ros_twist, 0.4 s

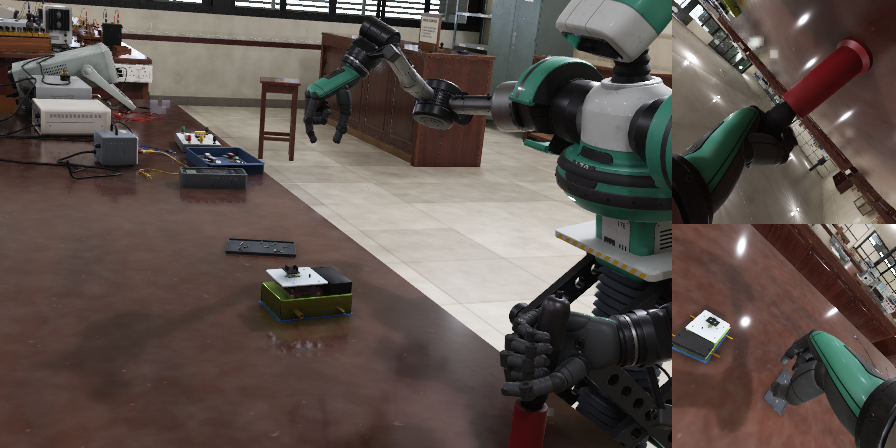R 519 -295 277, -1 0 -100, 100 0 -1, 19, tips 15 23 124, 15 71 125, 7 44 74, -10 41 66, -21 39 59. L 580 497 145, 93 35 -10, -33 93 17, 0, tips 35 -62 104, 21 -37 73, 6 -37 73, -9 -33 71, -22 -34 70. Base. Camera 1098 1224 540, -36 -89 -26, -93 36 8

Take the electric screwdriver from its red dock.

right_twist: {linear: {x: 0.000, y: 0.000, z: 0.000}, angular: {x: 0.00, y: 0.00, z: 0.00}}
right_gripper: {position: 0.019}
right_thumb: {thumb_x: 0.000, thumb_y: 0.000, thumb_z: 0.000}
right_index: {index_x: 0.000, index_y: 0.000, index_z: 0.000}
right_middle: {middle_x: 0.000, middle_y: 0.000, middle_z: 0.000}
right_ring: {ring_x: 0.000, ring_y: 0.000, ring_z: 0.000}
right_little: {little_x: 0.000, little_y: 0.000, little_z: 0.000}
left_twist: {linear: {x: 0.000, y: -0.001, z: 0.109}, angular: {x: 0.00, y: 0.00, z: 0.00}}
left_gripper: {position: 0.000}
left_thumb: {thumb_x: 0.000, thumb_y: -0.001, thumb_z: -0.003}
left_index: {index_x: -0.003, index_y: -0.002, index_z: -0.005}
left_middle: {middle_x: 0.000, middle_y: -0.005, middle_z: -0.005}
left_ring: {ring_x: -0.002, ring_y: -0.009, ring_z: -0.012}
left_little: {little_x: -0.002, little_y: -0.004, little_z: -0.006}
cmd_vel: {linear: {x: 0.000, y: 0.000}, angular: {z: 0.002}}
